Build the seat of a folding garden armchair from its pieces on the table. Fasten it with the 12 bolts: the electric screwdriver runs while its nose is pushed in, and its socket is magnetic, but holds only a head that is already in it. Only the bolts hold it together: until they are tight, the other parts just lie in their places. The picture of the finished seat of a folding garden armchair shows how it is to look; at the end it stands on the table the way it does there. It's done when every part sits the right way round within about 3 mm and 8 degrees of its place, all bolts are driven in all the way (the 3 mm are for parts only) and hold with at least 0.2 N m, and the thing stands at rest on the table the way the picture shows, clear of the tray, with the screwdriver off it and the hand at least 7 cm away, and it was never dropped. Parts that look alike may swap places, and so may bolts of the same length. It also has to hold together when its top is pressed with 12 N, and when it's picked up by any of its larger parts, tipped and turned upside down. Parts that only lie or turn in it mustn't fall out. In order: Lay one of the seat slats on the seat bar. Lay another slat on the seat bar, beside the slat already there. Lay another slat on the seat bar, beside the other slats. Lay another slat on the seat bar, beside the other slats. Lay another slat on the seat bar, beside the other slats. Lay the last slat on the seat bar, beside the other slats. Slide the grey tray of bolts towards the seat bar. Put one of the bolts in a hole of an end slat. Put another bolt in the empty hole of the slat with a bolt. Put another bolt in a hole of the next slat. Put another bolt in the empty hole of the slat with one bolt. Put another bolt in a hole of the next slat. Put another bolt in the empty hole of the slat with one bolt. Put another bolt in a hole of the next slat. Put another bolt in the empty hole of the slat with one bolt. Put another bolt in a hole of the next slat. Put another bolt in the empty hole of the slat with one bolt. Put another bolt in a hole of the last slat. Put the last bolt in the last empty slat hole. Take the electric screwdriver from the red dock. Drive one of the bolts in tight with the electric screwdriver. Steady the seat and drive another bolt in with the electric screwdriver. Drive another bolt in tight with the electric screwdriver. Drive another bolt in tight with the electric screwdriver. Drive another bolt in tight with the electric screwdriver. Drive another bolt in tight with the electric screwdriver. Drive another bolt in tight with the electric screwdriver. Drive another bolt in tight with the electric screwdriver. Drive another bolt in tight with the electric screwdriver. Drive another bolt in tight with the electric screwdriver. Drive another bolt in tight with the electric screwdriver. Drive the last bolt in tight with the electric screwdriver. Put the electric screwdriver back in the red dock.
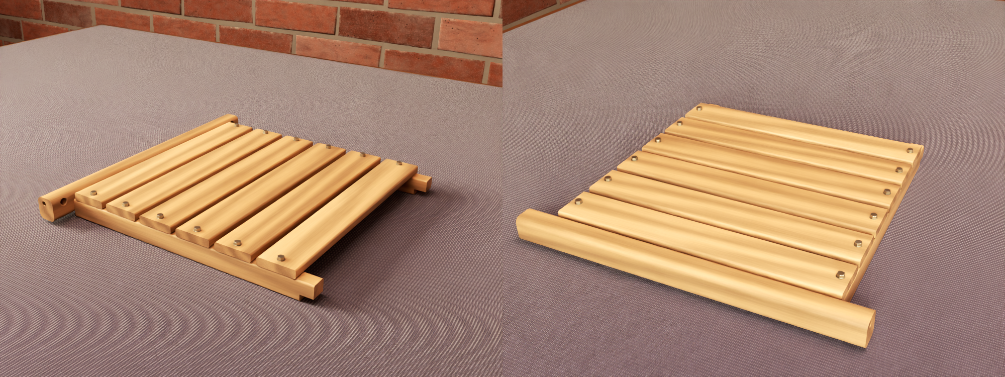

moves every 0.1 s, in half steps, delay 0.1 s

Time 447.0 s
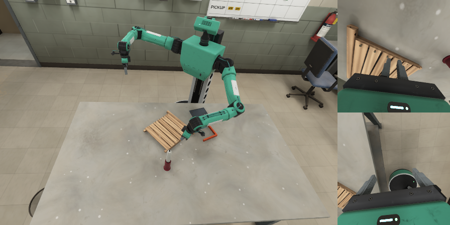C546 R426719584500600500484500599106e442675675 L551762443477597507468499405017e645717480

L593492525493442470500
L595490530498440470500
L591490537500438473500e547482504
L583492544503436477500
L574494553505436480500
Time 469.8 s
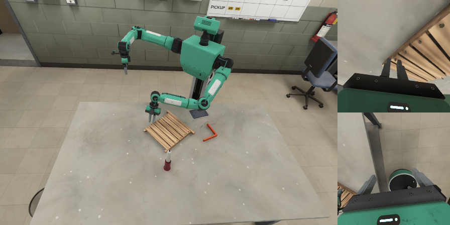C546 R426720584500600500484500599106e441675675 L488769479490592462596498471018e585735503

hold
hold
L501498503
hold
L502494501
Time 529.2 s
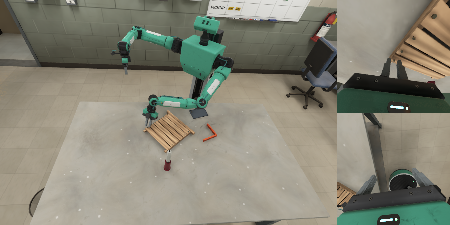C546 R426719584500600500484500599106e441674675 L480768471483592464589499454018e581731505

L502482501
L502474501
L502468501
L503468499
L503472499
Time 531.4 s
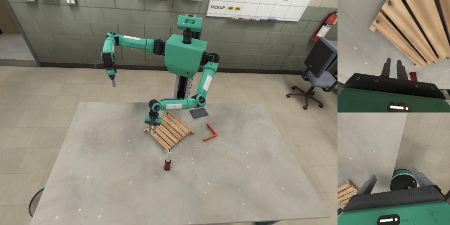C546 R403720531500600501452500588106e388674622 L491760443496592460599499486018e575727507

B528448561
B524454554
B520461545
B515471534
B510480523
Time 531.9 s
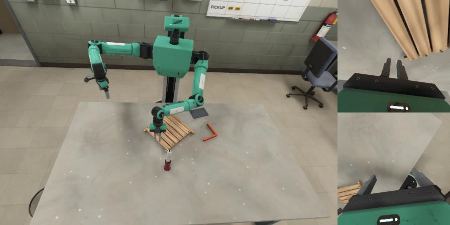C546 R398720498500600501436499577106e367674587 L502760429503592460600499506018e573728508

B505491511
hold
hold
hold
hold
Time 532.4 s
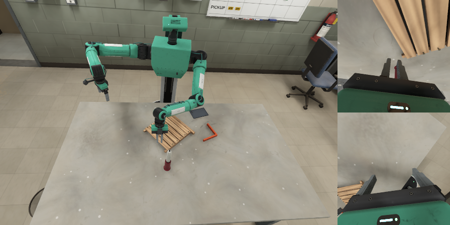C546 R399719497500600500435500576106e365674583 L503760428504592460600499507018e573727508

hold
hold
hold
hold
hold
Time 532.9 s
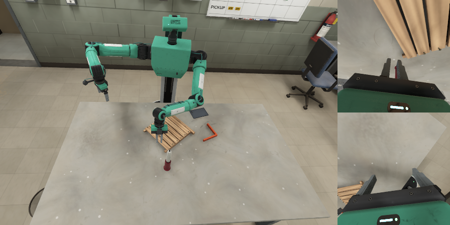C546 R399719497500600500435500576106e365674583 L503760428504592460600499507018e572727508

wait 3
L502494501
L502490501
L504480502
L504470502
L511464501
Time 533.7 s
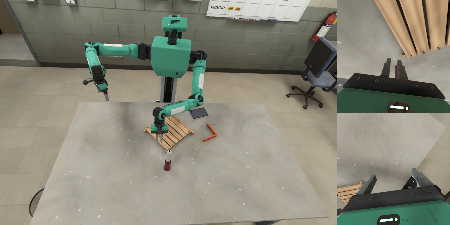C546 R399719497500600501435500576106e365674583 L503756428504592460600499507018e572726507

L521466499503502504500
L540474496506504505500
L561484491510506507500
L576496487513506509500
L588508486515506510500
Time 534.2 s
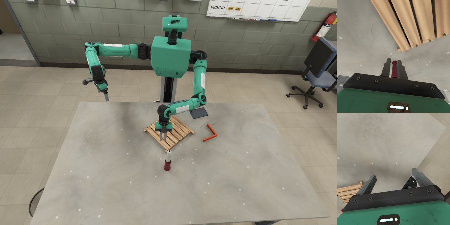C546 R399719497500600500435500576106e365674583 L513751427499594465600503503018e582725506

L595512485514508512482
L599510485514508512500
L599508485515508510500e557494502
L599506485517506511500
L600504484517506511500
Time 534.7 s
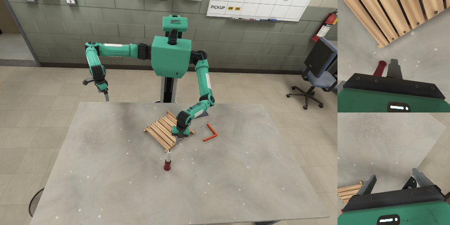C546 R399719497500600500435500576106e365675583 L539754422487597479599513497000e598726507

L599506483517506511500
L596506488517506511500
L590508503518506514500
L584508525521506515500
L576508545526506515500
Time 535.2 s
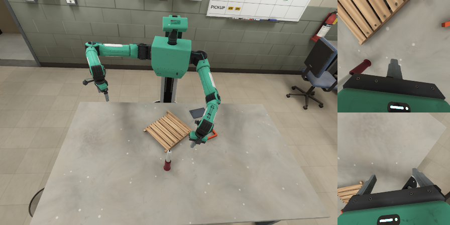C546 R399719497500600500435500576106e365675583 L564756420475597497597525495000e608723509

L568504564529508517500
L564504577533506519500e545510521
L563504584535506520500e559504525
L564504586536504518500e569496528
L558506588534502517500e573494533
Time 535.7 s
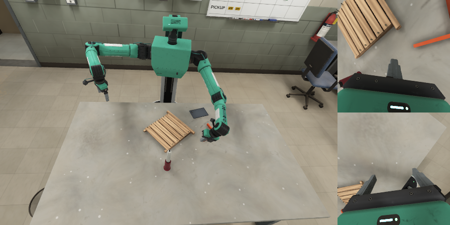C546 R399719497500600501435500576106e365674583 L582758439459588526591542499000e624726516

L543504592532502516500e573492537
L523506597529500513500e571494541
L502508598526500511500e568492543
L483510599522500509500e561490542
L470510599521500508500
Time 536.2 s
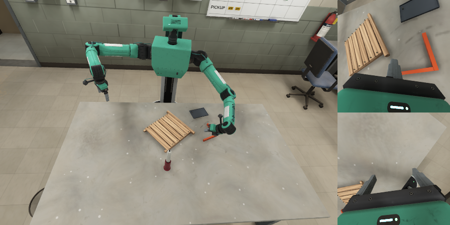C546 R399719497500600501435500576106e365674583 L588760463450572547585552511000e645724528

L464510601520498505500e540516545
L464510598520498505500
L465510599519498507500
L464510601519498507500
L466510602518498505500
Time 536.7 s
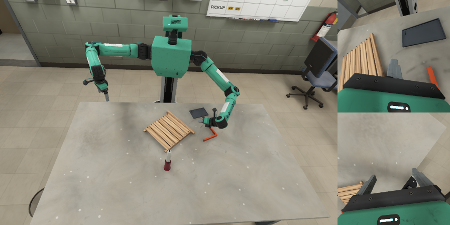C546 R399719497500600501435499576106e365674583 L579763490445560558581554521000e655728541

L464510601518498505500
L464512596518496505500e523506539
L468516589516496504500
L476520573510498503500
L483524552506500501500
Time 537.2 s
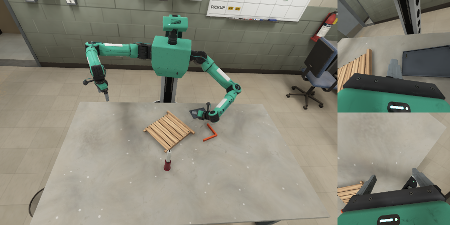C546 R399719497500600501435500576106e365674583 L571766514441549564579553531000e661730552

L488522532504500500500
L493518519
L497512510
hold
hold
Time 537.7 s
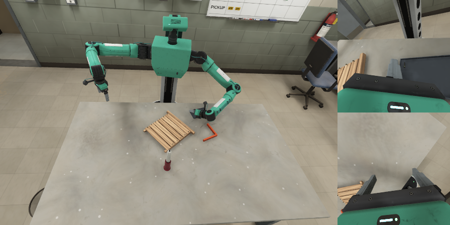C546 R399719497500600501435499576106e365674583 L568771521441548565579553532000e662732554

L499498502
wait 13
L504500502
L511502505499498502500
L517504506
L519508507500498500500
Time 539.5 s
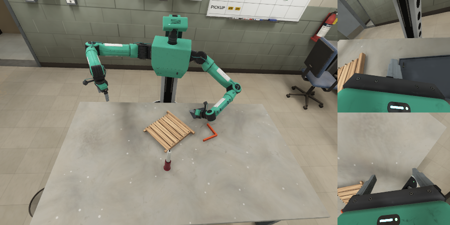C546 R399719497500600500435500576106e365674583 L571772521440547565578553533000e663731556

L515512505
L509512505
L503508504
L503504504
L503502504
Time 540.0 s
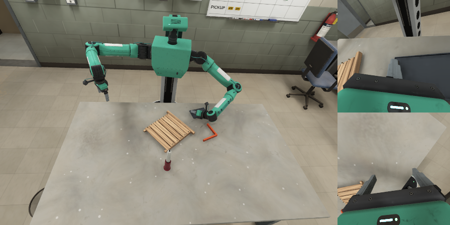C546 R399719497500600501435499576106e365674583 L572775522440547565578553533000e664731557

L504500505
L507498504
L507498504
hold
hold
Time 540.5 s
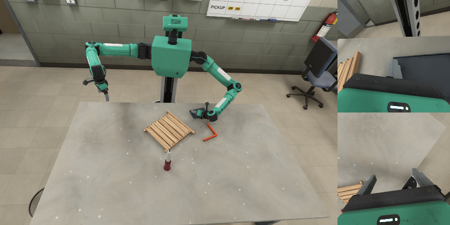C546 R399719497500600501435499576106e365674583 L574775522440547565578553533000e664730558

L501498503
L501494503
L500492500
L498490499500498496500
L500490500500494487500
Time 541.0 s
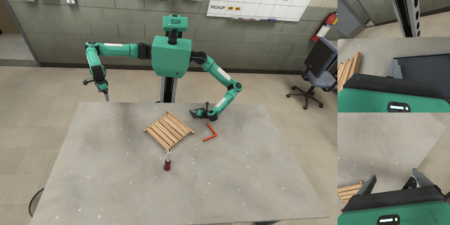C546 R399719497500600501435499576106e365674583 L573773522440548564578552534000e665730558

L502494501503492477500
L503500504507490472514
L504502502510490471511
L504500502511490470500
L503500504515492471500
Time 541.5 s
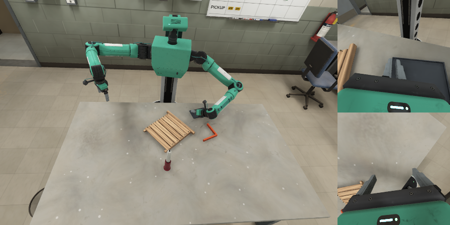C546 R399719497500600501435499576106e365674583 L574773522449558563586526545011e665727556

L503500504515492474500
L503500504518492478500
L503498504519492480500
L503498504514494485500
L503498504510496489500
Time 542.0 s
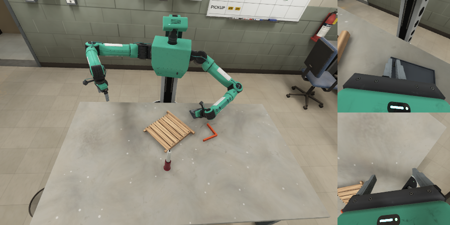C546 R399719497500600501435499576106e365674583 L575773523456557569585502553011e663728552

hold
L501498503503500499500
hold
L500498500
Le486546515
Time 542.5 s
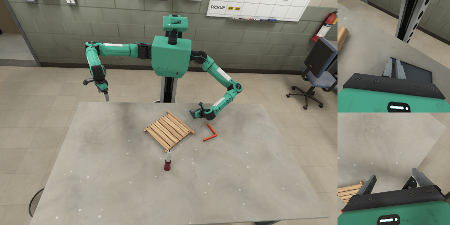C546 R399719497500600501435499576106e365674583 L575773523456556570585500553011e662728551

hold
hold
hold
L501500503
hold
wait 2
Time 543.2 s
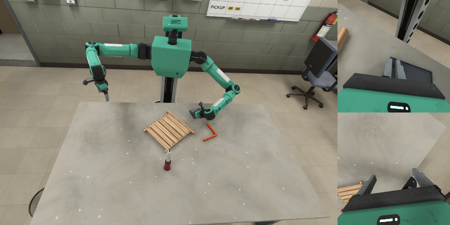C546 R399719497500600501435499576106e365674583 L575773523456556570585500553011e661733554

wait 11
L501500503
L501504503
L503506504500498500500
L503508504
L502508501
L500508500
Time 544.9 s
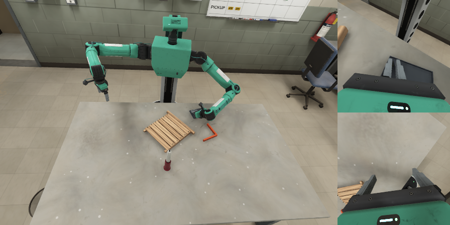C546 R399719497500600500435499576106e365674583 L575775523455556570584500554011e661734554

L499508502
L501508503
L501506503
L501498503
hold
hold
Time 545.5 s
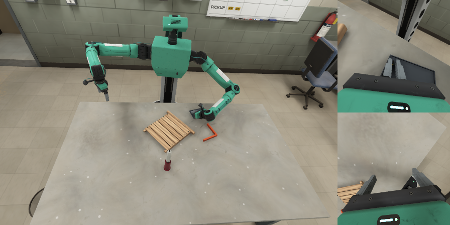C546 R399719497500600501435499576106e365674583 L575776523456556570584500554011e661734554

hold
hold
L500498500500500500489
hold
hold
L501500503
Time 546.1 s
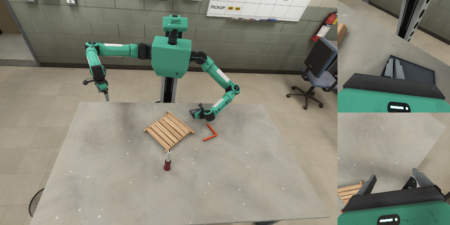C546 R399719497500600501435499576106e365674583 L575776523455556570584500554006e661734554

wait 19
L501498503
L501492503
L501486503
L500476500
L498466495496502498500
L493462483488504494500
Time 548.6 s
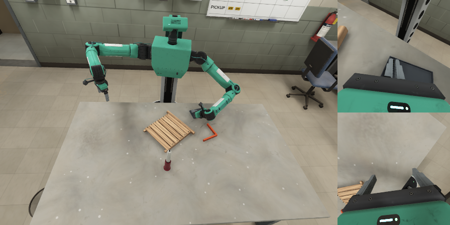C546 R399719497500600501435499576106e365674583 L575772523456557570585500553006e661733554

L486464470478508486500
L475472452465512480500
L467478436455516475500
L464480426447520473500
L465480419441520475500e453468425
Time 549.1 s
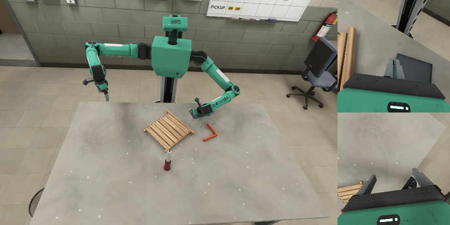C546 R399719497500600501435499576106e365674583 L568765508478584549591500542006e652730539

L463482418444520478500e457458431
L462482420449520481500
L459484418460522486500
L455490417471522492500
L450494414479522496500
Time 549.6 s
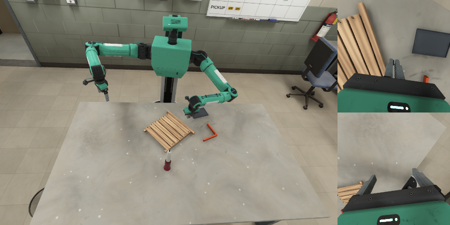C546 R399719497500600500435499576106e365674583 L558761488497599515597499525006e638723523

L445498414487524500500
L445500414489526499500
L447502415489524499500e430482457
L447500415484524501500
L448500413479526501500
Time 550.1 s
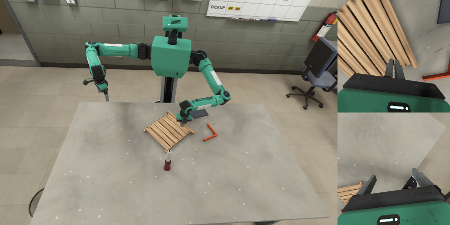C546 R399719497500600501435499576106e365674583 L543761464501600503600499503006e619719511

L447500410474526503500
L446502408469524504500
L445502409465524507500
L445506414465522507500
L453510425470520507500
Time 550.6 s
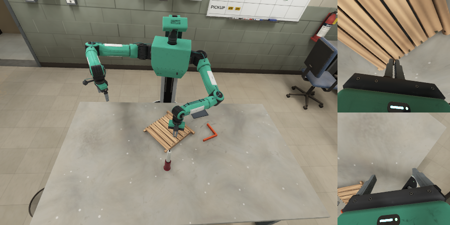C546 R399719497500600500435500576106e365674583 L527761437496596474598499478006e605717506

L463514441474516507500
L478520464483510507500
L491522482491506504500
L500520496496502503500
L501512503
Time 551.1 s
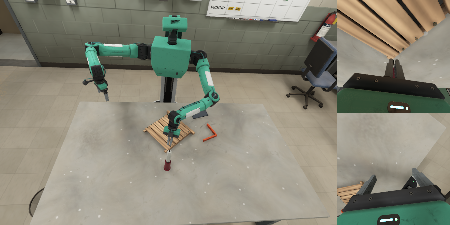C546 R399719497500600500435500576106e365674583 L521766427489592462595499470006e600720506

L501504503
hold
hold
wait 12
L503500504
L503504504
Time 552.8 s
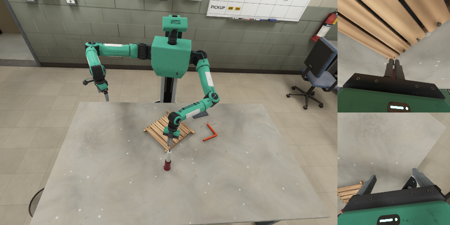C546 R399719497500600501435500576106e365674583 L521767427489592462595499470006e600720506

L504506505
L503506504
L503506504
L502506501
L502506501
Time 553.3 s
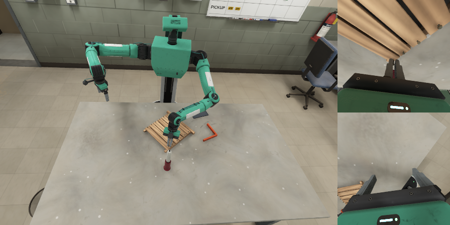C546 R399719497500600500435500576106e365674583 L521769428489592462595499470006e601721506

L502504501
hold
L502500501
hold
L502500501
L503500499
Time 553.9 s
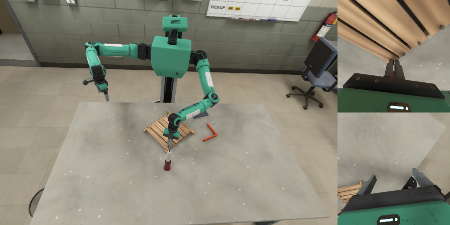C546 R399719497500600500435500576106e365674583 L521770427489592462595499470006e600722506

hold
L500502500
L502504501
hold
L504502502
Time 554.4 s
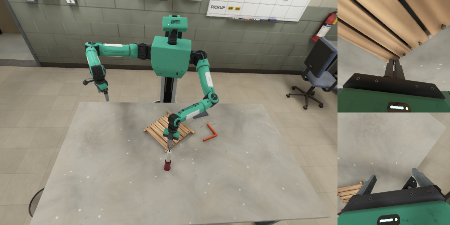C546 R399719497500600501435500576106e365674583 L521771427489592462595499470006e600722506

L503500504
L503500504
hold
hold
L501498503500500500514
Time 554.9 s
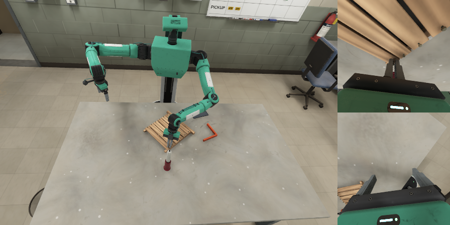C546 R399719497500600501435500576106e365674583 L521771427489592462595499470006e600722506

L501498503500500500512
hold
hold
L502496501
L502492501
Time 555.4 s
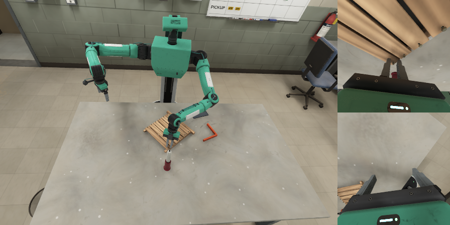C546 R399719497500600500435500576106e365674583 L521771427489592462595499470018e600722506

L502488501
L504486502
L504488502
hold
L501496503
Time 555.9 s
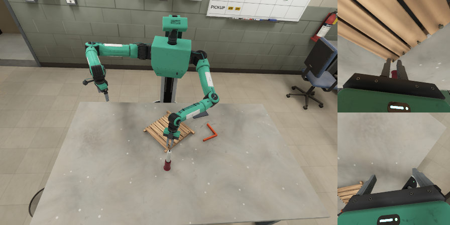C546 R399719497500600500435500576106e365674583 L521769427489592462595499470018e600721506

hold
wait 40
L501494503
L501488503
L502478501
L502472501
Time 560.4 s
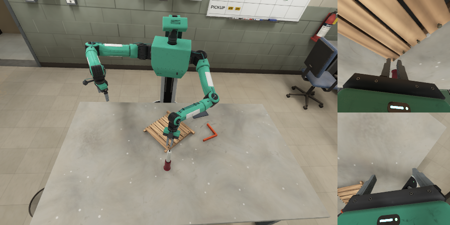C546 R399719497500600501435500576106e365674583 L521766427489592462595499470018e600720506

L502466501
L504468500
L504476500
L504486502
hold
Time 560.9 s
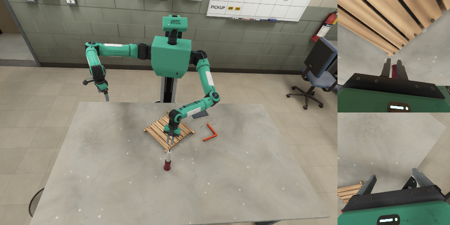C546 R399719497500600500435500576106e365674583 L521760427489592462595499470018e601718505

hold
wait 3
R502492501 L502492501
R502478501e503480495 L502478501e496478498
R503460504e503460495 L501462503e496460498
R503446504e500448496 L503448504e496448500
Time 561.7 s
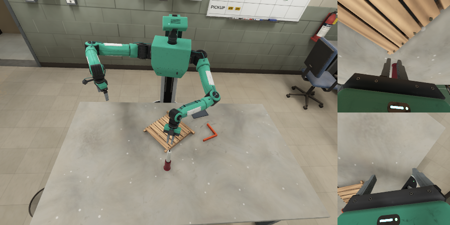C546 R399714497500600501435500576106e365670583 L521754427489592462595499470018e601713505

R503442504e501444494 L503442504e495444502
R502442501e501442494 L502440501e495442502
R502446501e501444494 L502446501e492446503
R502454501e499456493 L504456502e494456504
R504468502e499470493 L504468502e493470505
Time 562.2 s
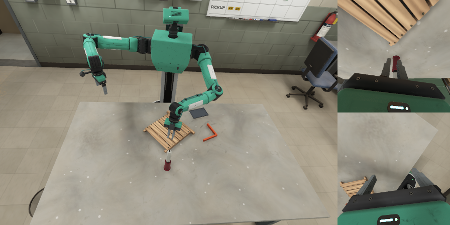C546 R399701497500600500435500576106e365656583 L521741427489592462595499470018e601699504

hold
hold
hold
hold
R503494504
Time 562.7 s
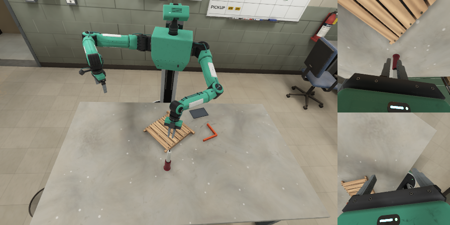C546 R399699497500600501435500576106e365654583 L521740427489592462595499470018e601698505

hold
B500500502
B500499508
B499498517
B499498526
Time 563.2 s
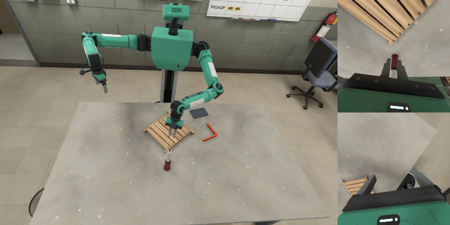C546 R403699493500600500433500574106e366654579 L528740427491592461596499474018e604698507

B499497535
B498496545
B498496553
B498495559
B498494566
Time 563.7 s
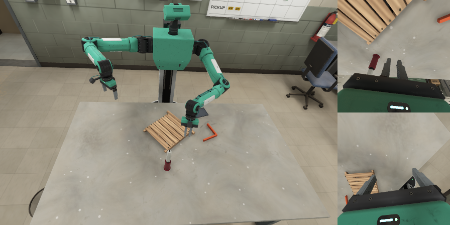C546 R424699476500600500421500562106e374654553 L558740432497592460599499490018e621698524

L501498503 B498494572
B498494576
B497493579
B497493581
B497493581
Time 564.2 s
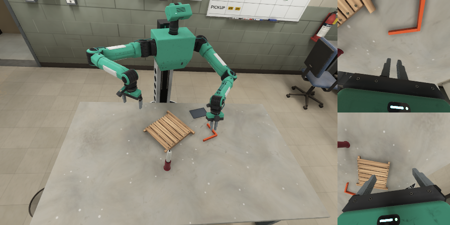C546 R472699453500600500406499534106e397654515 L613740454510592461598499522018e642698557

B497493581
B497493580
B498493577
B498493573
B498494568
